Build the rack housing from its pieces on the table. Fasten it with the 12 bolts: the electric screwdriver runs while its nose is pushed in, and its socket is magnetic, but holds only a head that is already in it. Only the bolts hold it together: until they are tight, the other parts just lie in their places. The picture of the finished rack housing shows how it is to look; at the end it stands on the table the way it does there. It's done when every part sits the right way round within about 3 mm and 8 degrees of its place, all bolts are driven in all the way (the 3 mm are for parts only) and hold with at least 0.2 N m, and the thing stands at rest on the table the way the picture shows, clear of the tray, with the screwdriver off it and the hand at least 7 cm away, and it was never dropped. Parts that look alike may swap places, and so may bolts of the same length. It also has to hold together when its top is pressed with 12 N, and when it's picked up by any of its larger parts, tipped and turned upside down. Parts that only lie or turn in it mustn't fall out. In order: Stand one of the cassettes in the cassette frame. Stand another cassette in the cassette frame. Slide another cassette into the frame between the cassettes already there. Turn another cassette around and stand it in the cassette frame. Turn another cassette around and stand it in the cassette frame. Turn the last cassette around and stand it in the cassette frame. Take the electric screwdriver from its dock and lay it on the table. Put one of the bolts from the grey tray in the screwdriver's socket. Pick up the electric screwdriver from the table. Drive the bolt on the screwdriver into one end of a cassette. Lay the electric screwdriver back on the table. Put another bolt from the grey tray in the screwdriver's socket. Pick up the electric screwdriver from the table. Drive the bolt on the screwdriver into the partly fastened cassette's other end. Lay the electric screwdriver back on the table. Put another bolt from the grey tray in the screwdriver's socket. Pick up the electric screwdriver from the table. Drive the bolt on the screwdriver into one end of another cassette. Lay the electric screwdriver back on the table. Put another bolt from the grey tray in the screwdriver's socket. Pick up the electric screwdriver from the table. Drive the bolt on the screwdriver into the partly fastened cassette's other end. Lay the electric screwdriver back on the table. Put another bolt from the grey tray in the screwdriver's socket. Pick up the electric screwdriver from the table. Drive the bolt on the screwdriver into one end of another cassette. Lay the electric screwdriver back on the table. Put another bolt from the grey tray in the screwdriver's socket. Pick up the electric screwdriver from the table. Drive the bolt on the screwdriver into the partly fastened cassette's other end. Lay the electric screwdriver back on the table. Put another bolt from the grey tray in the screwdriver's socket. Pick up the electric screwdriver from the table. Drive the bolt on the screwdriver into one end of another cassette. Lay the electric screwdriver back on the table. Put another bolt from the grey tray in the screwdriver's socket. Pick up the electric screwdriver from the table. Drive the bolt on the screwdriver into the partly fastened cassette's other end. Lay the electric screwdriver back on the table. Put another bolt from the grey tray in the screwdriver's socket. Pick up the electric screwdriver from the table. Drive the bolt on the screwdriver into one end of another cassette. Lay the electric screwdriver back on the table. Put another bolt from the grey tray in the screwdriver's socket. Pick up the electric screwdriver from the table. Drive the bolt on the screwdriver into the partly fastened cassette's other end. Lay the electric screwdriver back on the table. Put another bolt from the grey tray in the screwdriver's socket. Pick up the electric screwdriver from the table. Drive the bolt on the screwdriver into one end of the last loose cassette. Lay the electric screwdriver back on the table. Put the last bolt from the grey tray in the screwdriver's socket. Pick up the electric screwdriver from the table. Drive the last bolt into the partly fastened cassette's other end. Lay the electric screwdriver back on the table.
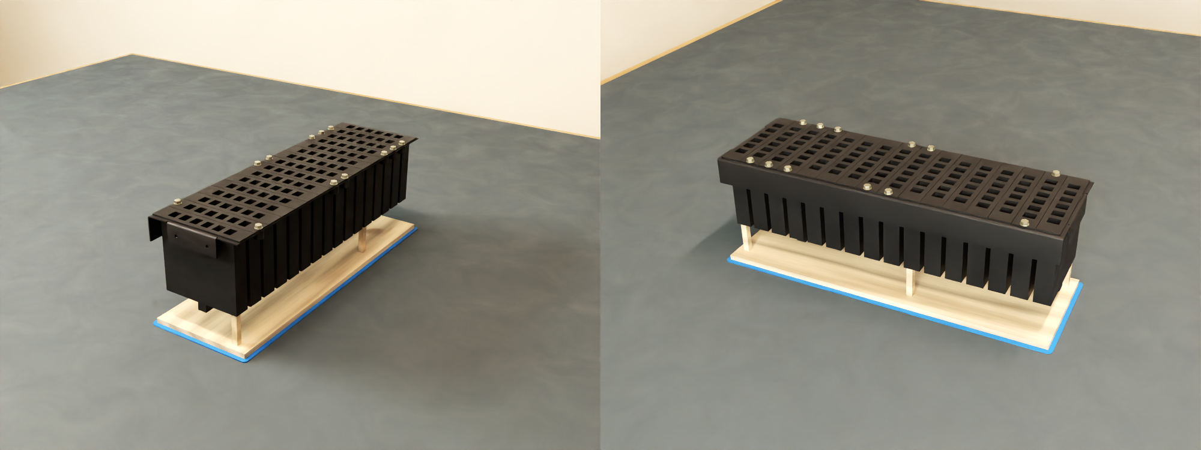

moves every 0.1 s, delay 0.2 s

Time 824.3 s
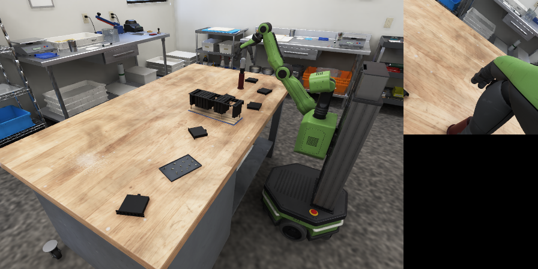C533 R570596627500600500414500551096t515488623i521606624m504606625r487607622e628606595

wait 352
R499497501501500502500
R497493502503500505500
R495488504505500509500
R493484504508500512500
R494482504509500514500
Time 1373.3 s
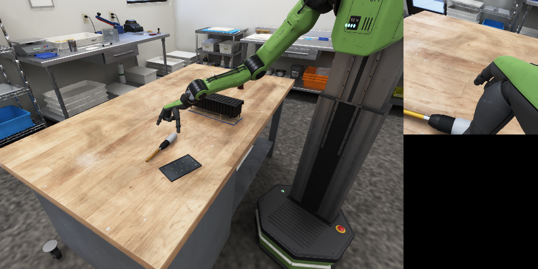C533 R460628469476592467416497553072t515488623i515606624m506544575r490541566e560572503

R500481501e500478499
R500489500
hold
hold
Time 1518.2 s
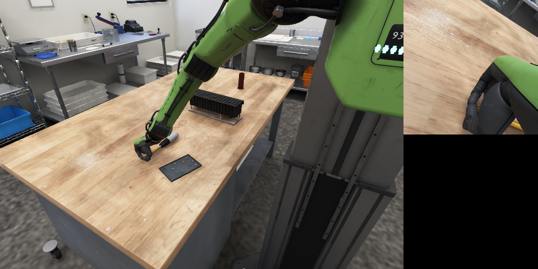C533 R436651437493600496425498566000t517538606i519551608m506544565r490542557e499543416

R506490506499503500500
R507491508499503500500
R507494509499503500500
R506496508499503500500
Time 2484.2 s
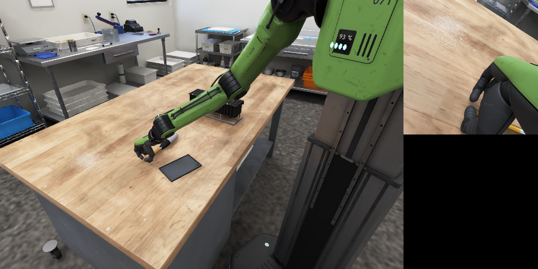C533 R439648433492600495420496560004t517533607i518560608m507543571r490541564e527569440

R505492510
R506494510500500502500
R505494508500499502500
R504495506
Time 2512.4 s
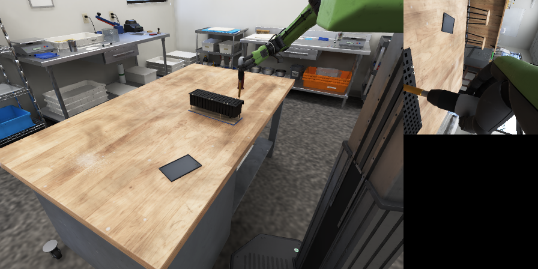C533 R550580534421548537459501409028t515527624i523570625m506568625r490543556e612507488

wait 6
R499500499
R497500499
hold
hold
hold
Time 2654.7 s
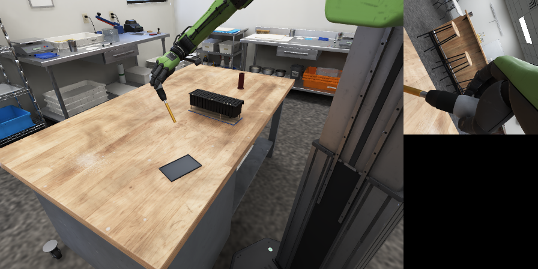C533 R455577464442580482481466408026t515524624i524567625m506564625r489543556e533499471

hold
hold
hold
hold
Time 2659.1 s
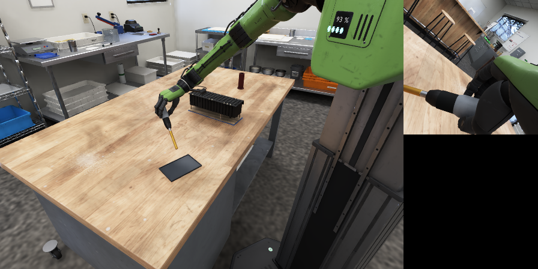C533 R458615469460591488433462436026t515524624i524567625m506564625r489543556e538531469

R501514501490519491500
R501514501490519492500
R501514501490519492500
R502514501489519492500
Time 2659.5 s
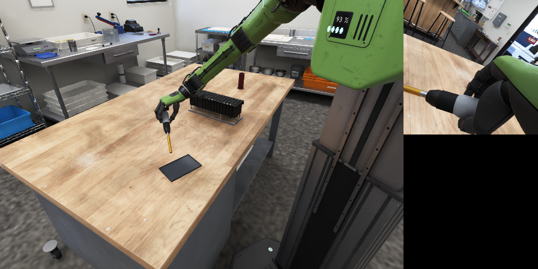C533 R458621470469594483413465464026t515524624i524567625m506564625r489543556e540536467

R502514500489519493500
R501514500489519493500
R502514500489520493500
R502514500489520494500
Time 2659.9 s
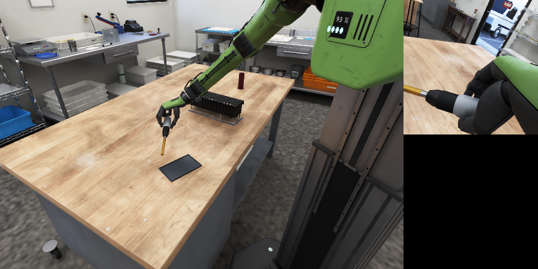C533 R459628470474594476404473496026t515524624i524567625m506564625r489543556e542540465

R502514499489519494500
R502511499491518495500
R502510499492516496500
R502509499494512498500
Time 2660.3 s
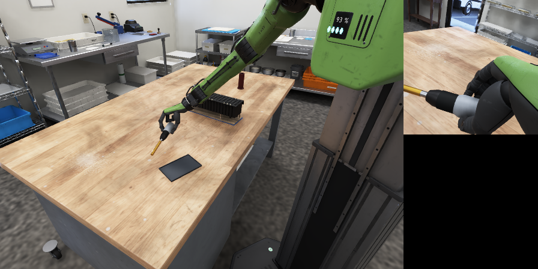C533 R460634469475591468406484528026t515524624i524567625m506564625r489543556e544544463

R502510500496508499500
R500510500499504500500
R500511499500502501500
R499511499500501502500
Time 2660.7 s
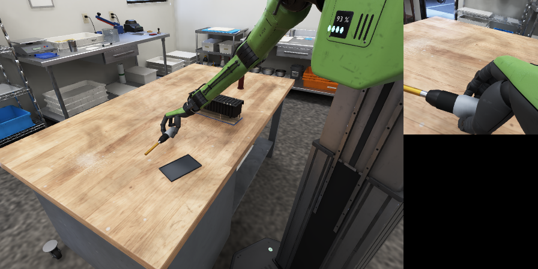C533 R460639469471589465412491547026t515524624i524567625m506564625r489543556e545548459

R500511499
R501511499501501501500
R501510500501501501500
R500507500
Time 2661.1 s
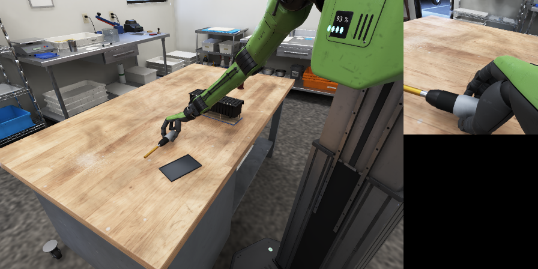C533 R460644469469589466414489549026t515524624i524567625m506564625r489543556e543553455

R500504499500500501500
hold
Rt502520495
R499501500
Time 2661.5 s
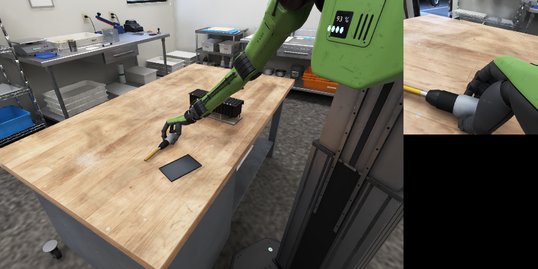C533 R460647469467589467414487550026t515525624i524567625m506564625r489543556e542556451

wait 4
Rt501513497i499493498m500496498
Rt500503500i500498500m500499500
Rt500499500i500501500m500501500
R499500500t500497500i500502500m500502500
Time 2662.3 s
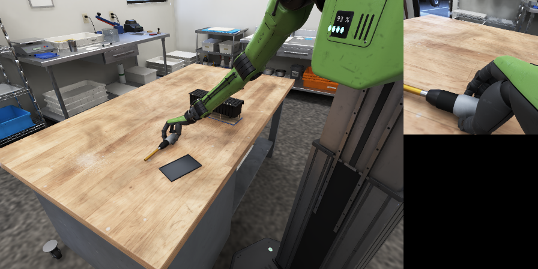C533 R461647469467588467414487550026t515525624i524567625m506565625r489543556e541556451

R500500500t500499500i500500499m500500499
R500498500t500498500i500501500m500501500
R500496500500499500500t500494500i500506500m500507500r500500501
R500493501500499499500t500488499i500513500m500516499r500498505
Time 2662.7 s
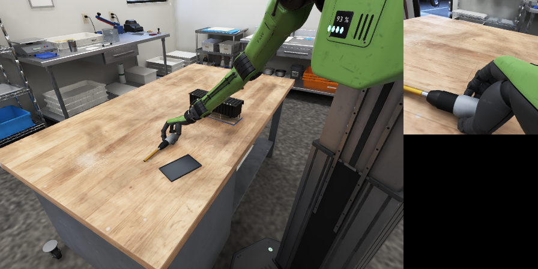C533 R460647469467588467414487550031t515523624i524570625m506567626r489543556e541556451

R500489501499499499500i500510500m500514499r500499505
R500485501499499498500t500495500i500504500m500507500r500499505
R499480500499499497500t500500501r501499505
R499478500498499496500m500499500
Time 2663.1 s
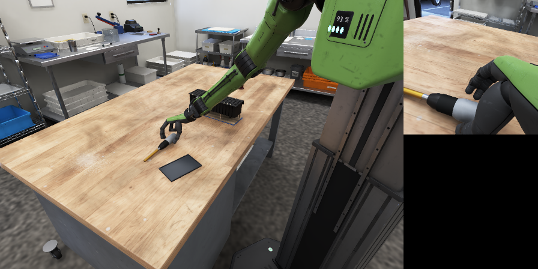C533 R460644469469589466414488549053t515513624i524580625m506580625r489542560e543553454

R499480500498500497500t500502500r500499503
R500488499499500498500
R500496499
hold
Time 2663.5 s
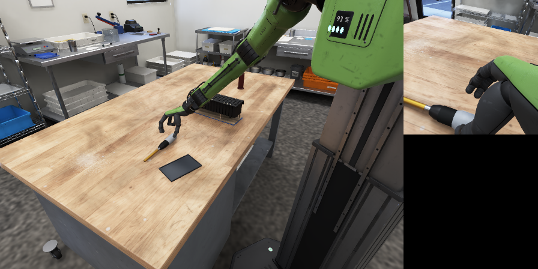C533 R460636469473589464413493549053t515513625i524580625m506581625r490540565e545544462

hold
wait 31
R499499501
R495494504
R489487507500500501500
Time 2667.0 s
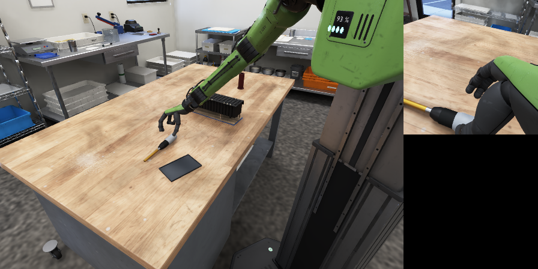C533 R460635469473589464413494548052t515514624i524580625m506581625r490540566e545543463

R483481510501501501500
R479477513501501502500
R478474513501501502500
R478474512501501502500
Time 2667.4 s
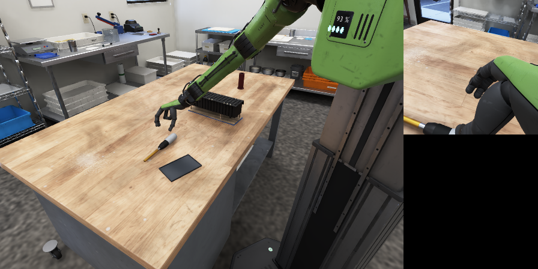C533 R455628473471589465413492549052t515514624i524580625m506581625r490540566e542540465

R481476510
R484481508500500502500
R488487505
R492491503
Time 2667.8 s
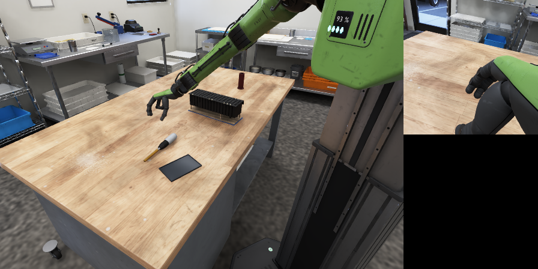C533 R446618478469589466414489550052t515514624i524580625m506581625r490540566e537533468

hold
hold
hold
R500500500
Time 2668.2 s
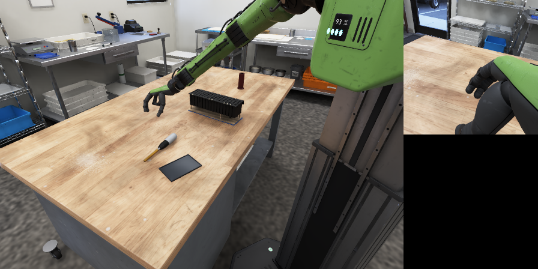C533 R443615479468588466414488550052t515514624i524580625m506581625r490540566e535530469

hold
hold
hold
hold
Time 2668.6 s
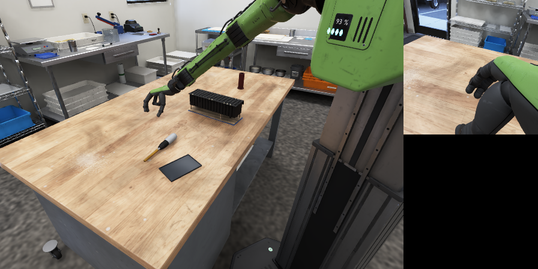C533 R443615479468588466414488550052t515514624i524580625m506581625r490540566e535530469

hold
hold
hold
hold
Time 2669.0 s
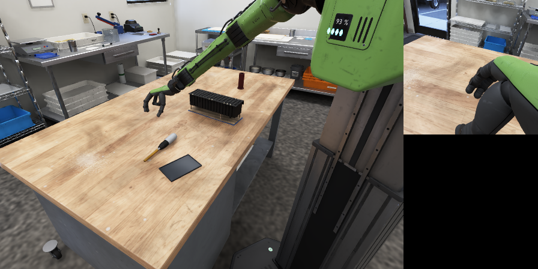C533 R443615479468588466414488550052t515514624i524580625m506581625r490540566e535530469

done
